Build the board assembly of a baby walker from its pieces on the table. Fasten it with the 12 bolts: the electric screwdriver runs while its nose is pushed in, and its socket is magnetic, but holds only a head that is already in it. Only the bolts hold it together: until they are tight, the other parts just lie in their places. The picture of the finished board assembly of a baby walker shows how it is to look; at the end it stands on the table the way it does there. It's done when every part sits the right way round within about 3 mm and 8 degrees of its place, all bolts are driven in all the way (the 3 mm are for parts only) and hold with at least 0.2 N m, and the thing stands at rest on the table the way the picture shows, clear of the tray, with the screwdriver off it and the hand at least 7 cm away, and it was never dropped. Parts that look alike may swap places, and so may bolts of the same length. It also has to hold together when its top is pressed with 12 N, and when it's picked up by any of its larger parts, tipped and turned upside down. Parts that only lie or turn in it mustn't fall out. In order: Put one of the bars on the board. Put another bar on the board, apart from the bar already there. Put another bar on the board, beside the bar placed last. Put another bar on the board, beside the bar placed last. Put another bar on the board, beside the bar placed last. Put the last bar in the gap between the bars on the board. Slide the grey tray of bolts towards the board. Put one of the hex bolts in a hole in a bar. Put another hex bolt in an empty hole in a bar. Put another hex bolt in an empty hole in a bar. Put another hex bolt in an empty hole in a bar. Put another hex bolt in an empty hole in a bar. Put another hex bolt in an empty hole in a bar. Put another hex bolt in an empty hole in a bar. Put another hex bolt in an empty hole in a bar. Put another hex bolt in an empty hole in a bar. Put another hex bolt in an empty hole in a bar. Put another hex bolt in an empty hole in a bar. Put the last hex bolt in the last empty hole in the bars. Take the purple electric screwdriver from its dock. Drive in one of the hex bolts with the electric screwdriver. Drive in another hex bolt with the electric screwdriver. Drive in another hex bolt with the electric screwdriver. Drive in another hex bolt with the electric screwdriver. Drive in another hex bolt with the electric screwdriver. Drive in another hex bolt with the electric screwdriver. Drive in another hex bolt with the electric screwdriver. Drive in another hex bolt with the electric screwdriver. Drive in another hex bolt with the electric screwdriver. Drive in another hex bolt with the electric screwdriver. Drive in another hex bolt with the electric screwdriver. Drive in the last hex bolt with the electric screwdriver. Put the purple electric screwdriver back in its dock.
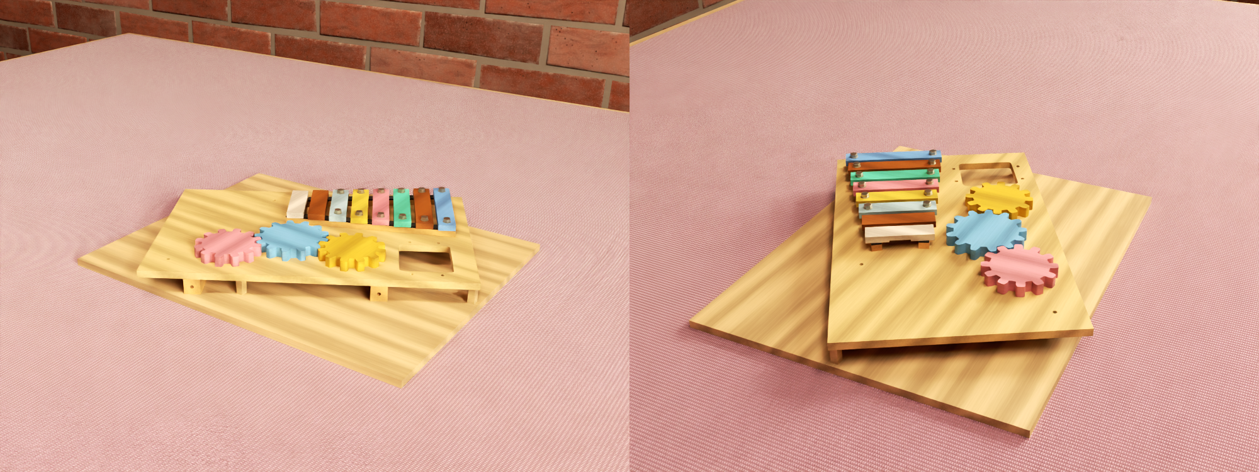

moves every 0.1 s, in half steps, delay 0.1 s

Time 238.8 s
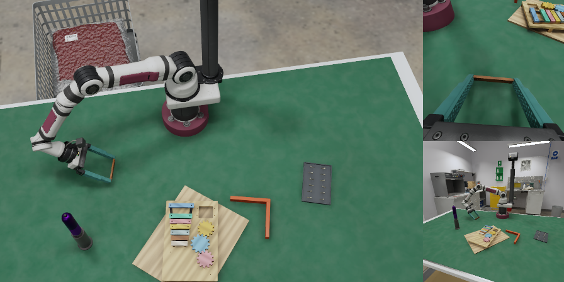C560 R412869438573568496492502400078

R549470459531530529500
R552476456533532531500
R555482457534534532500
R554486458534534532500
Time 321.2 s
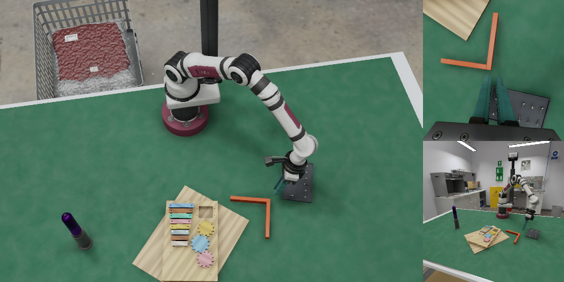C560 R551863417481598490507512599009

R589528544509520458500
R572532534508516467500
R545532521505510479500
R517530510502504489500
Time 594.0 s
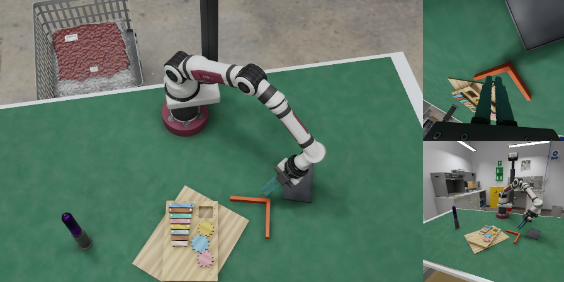C560 R538861414449585489567532434006

R455490493522456526500
R457492492523454528500
R458492494526456528500
R456492495526458528500
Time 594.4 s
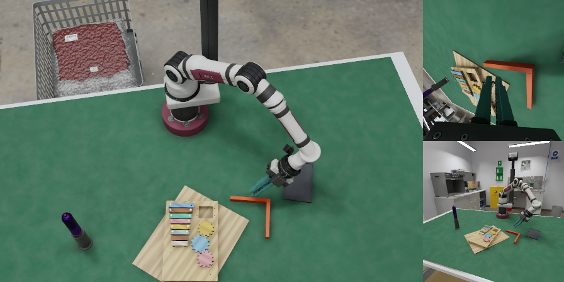C560 R528859412438577483577555467006

R456492495527458527500
R458490494527458527500
R460490492529460529500
R461492494530460530500
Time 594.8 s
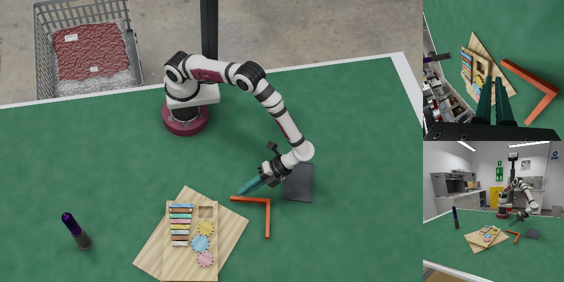C560 R518857411430568477569572504006

R459494495530462530500
R459494495530464530500
R461494494531464529500
R461494494531464529500
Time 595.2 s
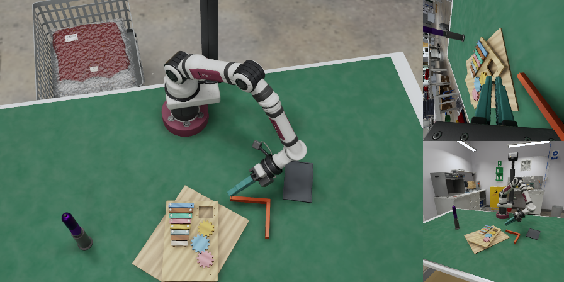C560 R509856410424558470546580538006

R462496496533466531500
R464498494533468531500
R462498493533468531500
R461498494534468532500
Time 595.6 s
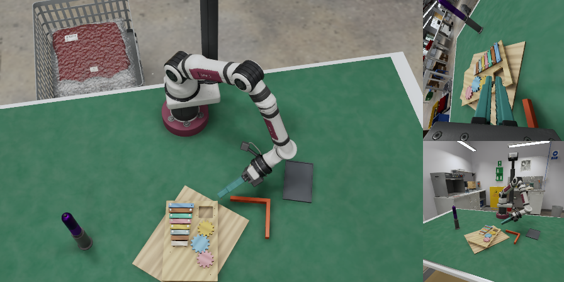C560 R501855408422549462514574566006

R462498496534470532500
R464500494534470532500
R465502493535470534500
R464502494535470534500
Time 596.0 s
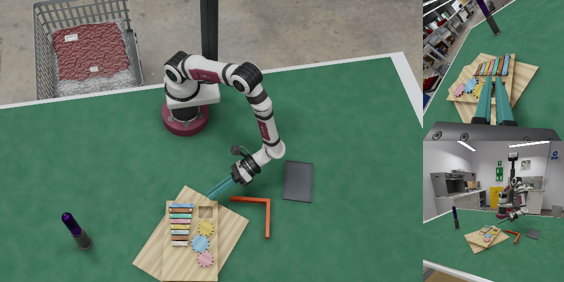C560 R492854407421541455481554582006

R463504497534472532500
R465506496535474534500
R466510495535474534500
R466518495534474532500
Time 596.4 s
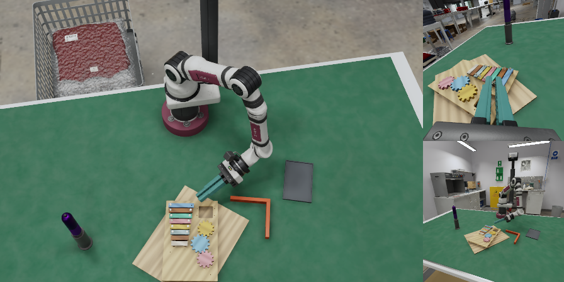C560 R484855406422534448452522585006

R473524497527480527500
R486526498515490514500
R496524501505496504500
hold
